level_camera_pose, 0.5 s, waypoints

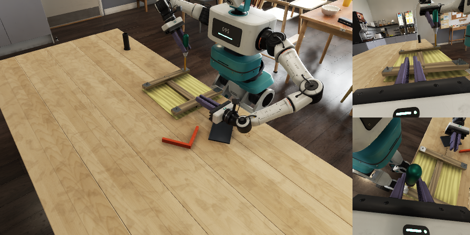R 51 655 1343, 50 78 -38, -60 0 -80, 32. L 111 752 1013, -66 3 75, 75 1 66, 13. Base. Camera 839, 0 65 76, 100 1 0
R513664586550578462440500420032 L528688503434503575575501566013 B500500500

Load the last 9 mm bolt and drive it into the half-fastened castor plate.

R513665586550578462440500420000
